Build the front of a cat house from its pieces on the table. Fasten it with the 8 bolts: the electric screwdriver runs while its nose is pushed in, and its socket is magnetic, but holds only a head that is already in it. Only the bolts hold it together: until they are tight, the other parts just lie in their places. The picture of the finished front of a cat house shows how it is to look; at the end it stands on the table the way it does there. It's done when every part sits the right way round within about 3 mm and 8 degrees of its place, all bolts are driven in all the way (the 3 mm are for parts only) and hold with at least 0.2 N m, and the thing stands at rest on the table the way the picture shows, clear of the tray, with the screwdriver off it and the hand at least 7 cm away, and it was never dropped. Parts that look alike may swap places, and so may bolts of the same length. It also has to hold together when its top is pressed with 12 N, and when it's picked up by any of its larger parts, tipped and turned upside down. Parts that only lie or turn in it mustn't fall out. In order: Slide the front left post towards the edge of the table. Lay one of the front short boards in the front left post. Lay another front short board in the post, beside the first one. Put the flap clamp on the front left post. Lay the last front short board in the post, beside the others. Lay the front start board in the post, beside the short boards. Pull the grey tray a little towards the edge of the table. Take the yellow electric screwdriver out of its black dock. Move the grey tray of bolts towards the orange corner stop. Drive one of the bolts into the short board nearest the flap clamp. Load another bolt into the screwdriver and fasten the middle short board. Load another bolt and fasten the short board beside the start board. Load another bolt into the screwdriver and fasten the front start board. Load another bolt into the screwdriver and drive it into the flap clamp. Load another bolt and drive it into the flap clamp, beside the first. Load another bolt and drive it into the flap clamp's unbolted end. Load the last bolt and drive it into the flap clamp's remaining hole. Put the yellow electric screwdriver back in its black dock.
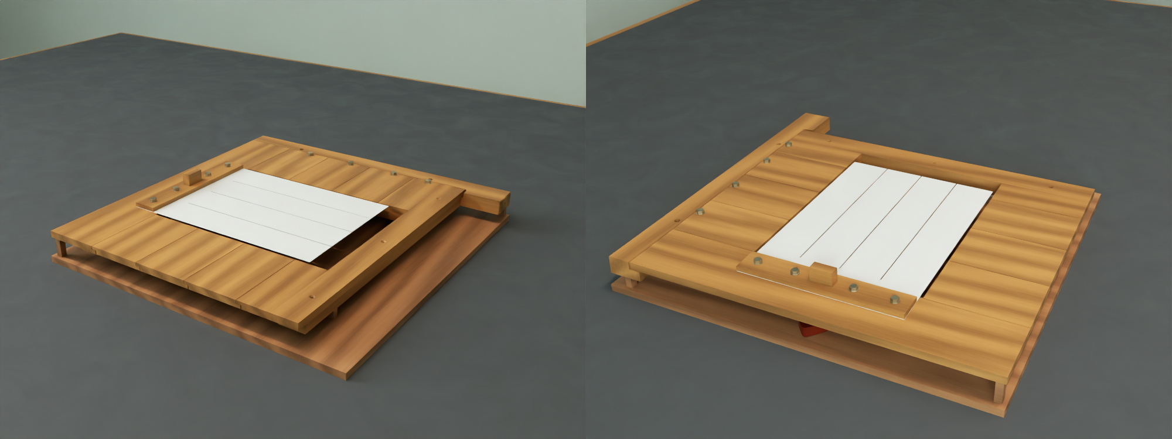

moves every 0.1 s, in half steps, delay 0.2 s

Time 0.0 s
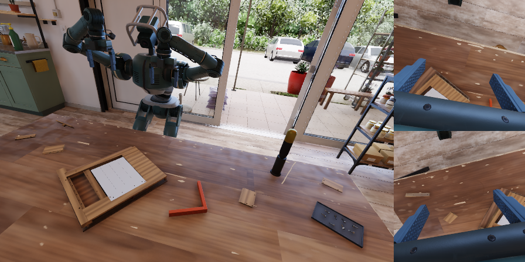C531 R387556482500600501597501477110e333536522 L461566470497600498598502479110e527547493

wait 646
R493508497500502500496
R477522492500506500500e481500513
R458540485500510500491e468498527
R442554482500512500500e460494539
R433564478500516500493e458502538
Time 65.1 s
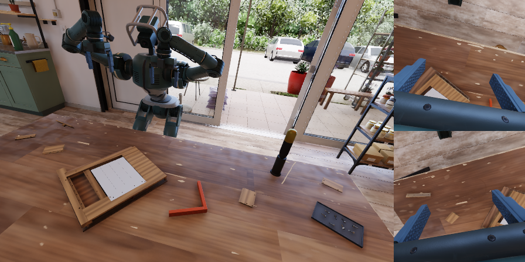C531 R384559480500600501597501475102e331536523 L461566470497600498598502479110e527547493

R430566476500516500500
R430570476500518500492
R431570477500518500500
R435568478500518500492
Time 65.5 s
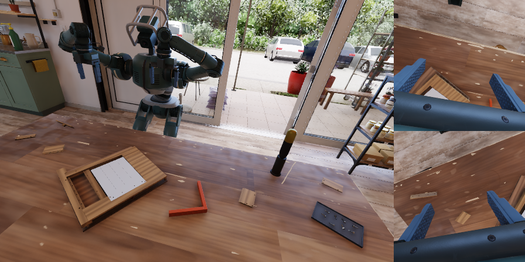C531 R370573476500600502593501464086e323538529 L461566470497600498598502479110e527547493

R437568479500516500500e471530515
R437570479500516500492
R435570478499516502500
R435570478497518501492
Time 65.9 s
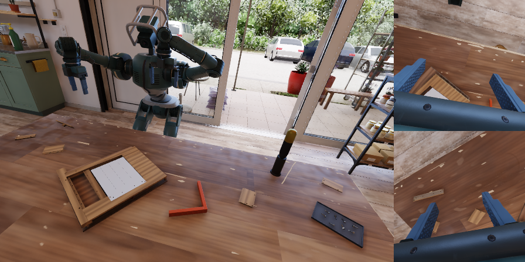C531 R357587471500600502588501453070e315546532 L461566470497600498598502479110e527547493

R433572482498518499500
R430574480500518500492
R428576475500516500500
R429576471500516500493
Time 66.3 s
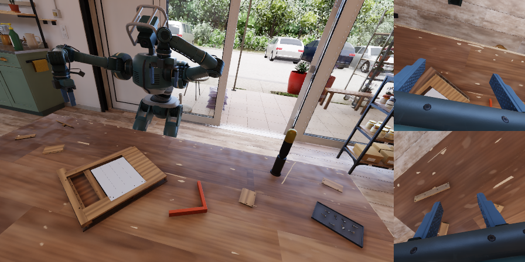C531 R343603467501600501581500442054e310553535 L461566470497600498598502479110e527547493

R433574473499516502500
R442564477499516502496
R453550482500512500500
R470532488500508500500
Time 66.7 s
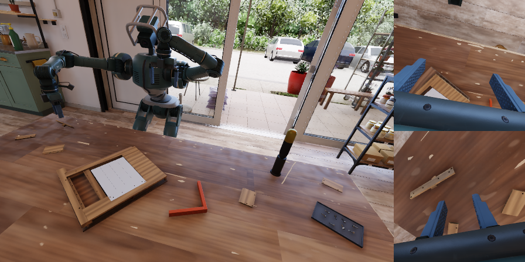C531 R328618461500600502574501432040e309561534 L461566470497600498598502479110e527547493

R485516495e501500498
hold
hold
hold
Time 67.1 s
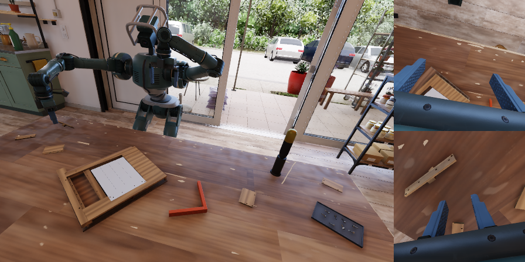C531 R323624459501600502570501429040e309564533 L461566470497600498598502479110e527547493

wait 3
B500501500
B501503500
B502506500
B502510500
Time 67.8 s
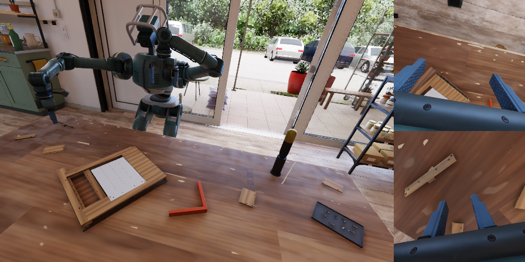C531 R323624459501600502570501429040e309564533 L461566470497600498598502479110e527546493

B503513500
B504516500
B505519500
B505522500
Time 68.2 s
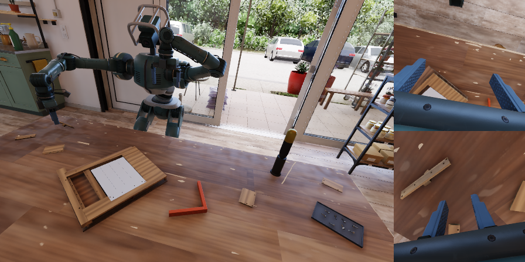C531 R326624457501600502570501429040e312564531 L465566468497600498598502479110e531546491

B506525500
B507527500
B507529500
B508532500
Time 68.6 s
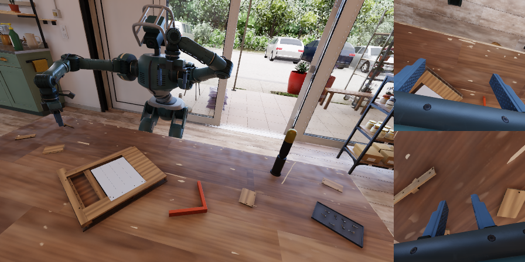C531 R334624453501600502570501429040e321564527 L473566464497600498598502479110e539546487

B508533500
B509535500
B509537500
B509538500
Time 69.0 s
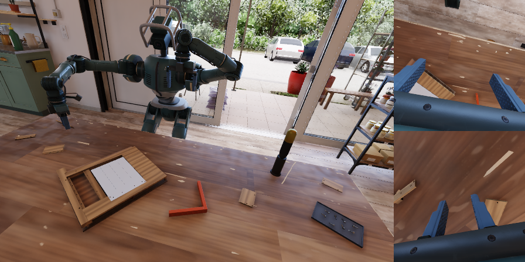C531 R346624447501600502570501429040e332564521 L485566458497600498598502479110e551546481

B509539500
B510540500
B510540500
B510541500
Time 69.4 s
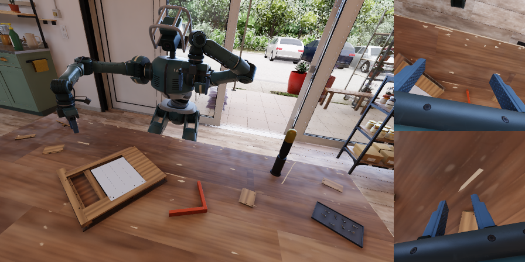C531 R359624440501600502570501429040e347564514 L497566451497600498598502479110e566546473

B510541500
B510541500
B510540500
R500500500 B509539500
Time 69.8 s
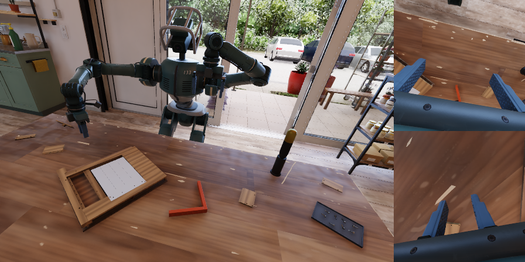C531 R375624432501600502570501429040e363564505 L513566443497600498598502479110e581546465

B509538500
B509537500
B509535500
B508534500
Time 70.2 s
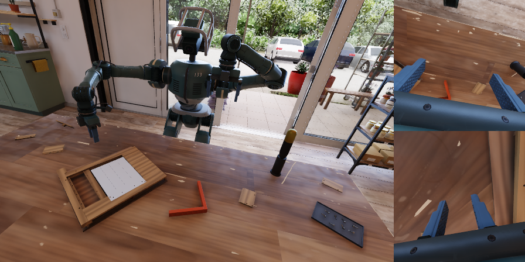C531 R392624424501600502570501429040e378564498 L530566435497600498598502479110e597546457

B508532500
B507529500
B507527500
B506525500
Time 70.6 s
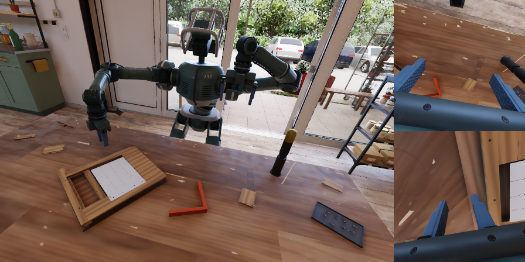C531 R405624417501600502570501429040e391564491 L544566428497600498598502479110e610546451

B505522500
B505519500
B504516500
B503513500
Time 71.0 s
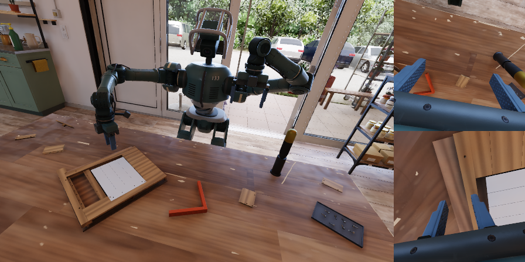C531 R415624412501600502570501429040e401564486 L553566423497600498598502479110e620546446

B502510500
B502507500
hold
hold
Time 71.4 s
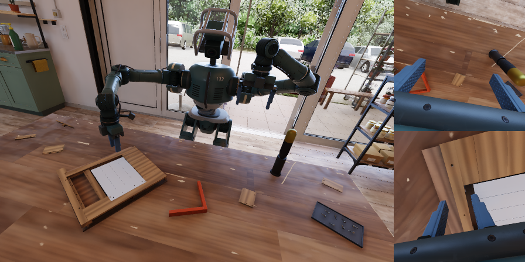C531 R420624409501600502570501429040e406564483 L559566420497600498598502479110e625546443

hold
hold
hold
hold
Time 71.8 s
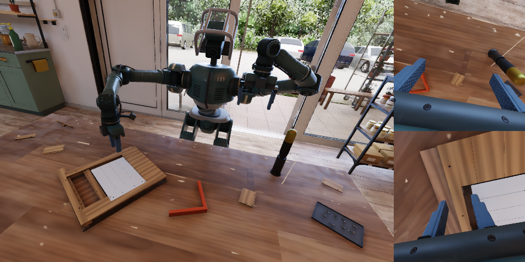C531 R421624409501600502570501429040e407564483 L559566420497600498598502479110e626546443

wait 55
R500500500500500500497
R498506499500500500507
R495516497500500500504
R490528498
R488534497
R490532498
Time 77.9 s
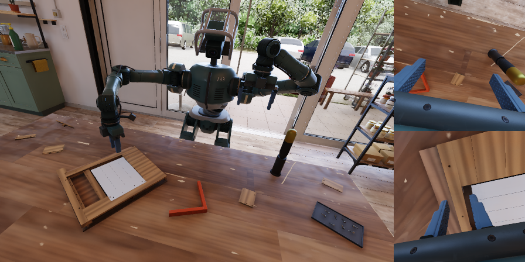C531 R421626409501600502570501429033e407564483 L559566420497600498598502479110e626546443

R495526497
R498520499
R498518499499502502503
R497512501
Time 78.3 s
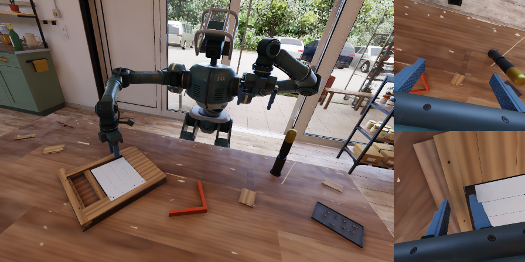C531 R419632408501600502570501429033e407567482 L559566420497600498598502479110e626546443

R499504502500500500496
R500500500
hold
hold
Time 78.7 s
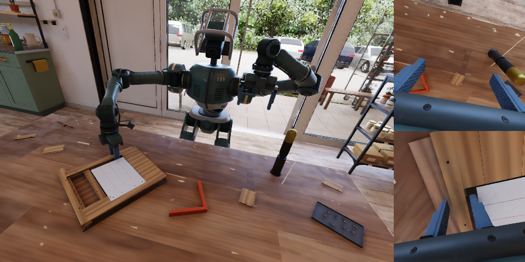C531 R418634408500600502570501428032e407568482 L559566420497600498598502479110e626546443

R500500500500500500482
hold
hold
hold
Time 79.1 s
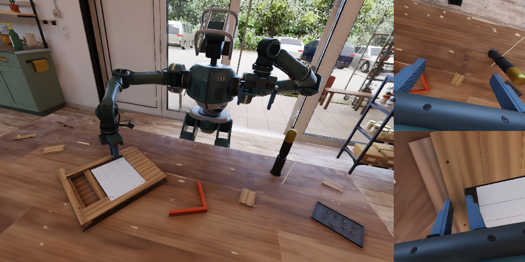C531 R418634408500600502570501429023e407568482 L559566420497600498598502479110e626546443

hold
R500500509500498500500
R502502525500494500500
R502502543500488500500
R501504558500484500500
R503504565500482500500
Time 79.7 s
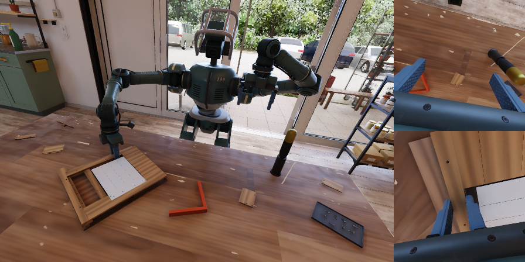C531 R418634410500600501570501429023e406568484 L559566420497600498598502479110e626546443

R504502568503480499500
R503502570503480499500
R504502572503480499500
R502500572503480499500
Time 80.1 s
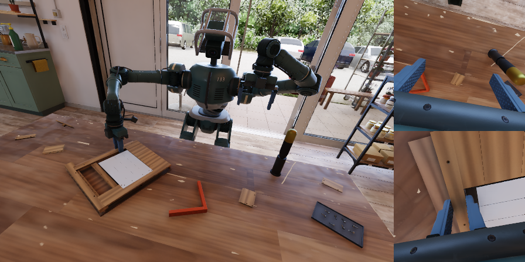C531 R419634422500600500577500437023e400568495 L559566420497600498598502479110e626546443

R503500570503480499500
R503500565503482499500e486498558
R502500563501482498500
R502500552501484498500
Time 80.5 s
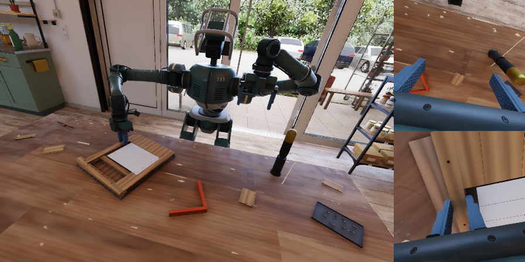C531 R419634436499600500585501447023e395569508 L559566420497600499598502479110e626546443

R503502541503488499500
R502502525503492499500
R501502512503494499514
R500502504503496499509
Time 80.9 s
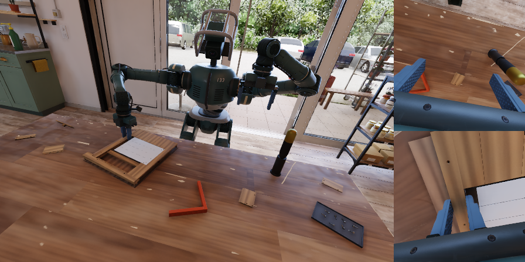C531 R420634447499600500589501455023e393569518 L559566420497600498598502479110e625547443

R500500500
hold
hold
hold
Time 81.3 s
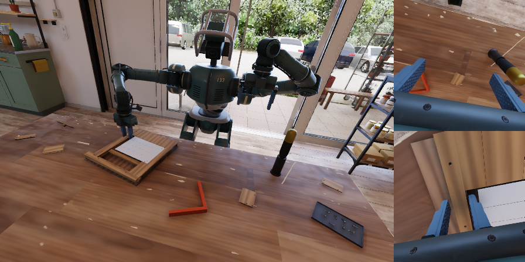C531 R420635449500600501590501457032e393570519 L559566420497600498598502479110e625547443

hold
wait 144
R500498500 L503500499500494500500
R500488500 L515500496500474500500e515482520
R500476500 L530502492500450500500e528468540
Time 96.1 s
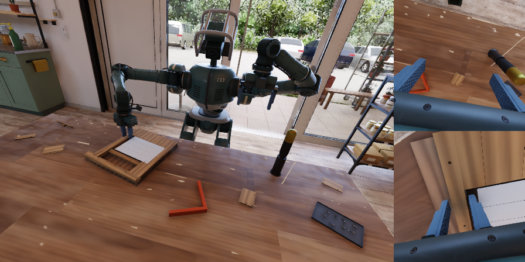C531 R420635449500600501590501457032e393570519 L559566420497600498598502479110e625547443

R499462502 L544502487500428500500e534462551
R501456503 L552504483500412500500e533472548
R501460503 L556504480500404500500
R503472504 L558504481500404500500
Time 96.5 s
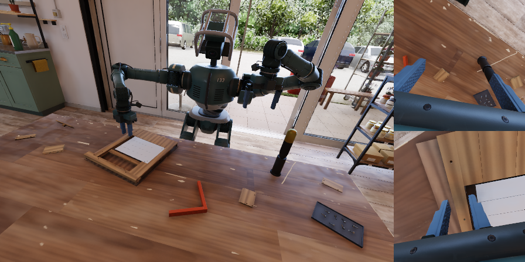C531 R419629449500600501590501457032e393569519 L566567417498600498598502519110e630542449

R502486501 L557506482500406500500e527510523
L556506484498406499497
L557506482498404499500
L558506481500404500500
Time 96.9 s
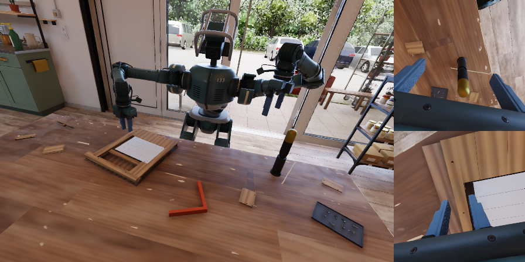C531 R420624449500600501590501457032e393568520 L580568411500600498563502578109e636542456

L556508480500406500500e517508519
L558506481500404500500
L557506482500406500500
L557506482501404498500
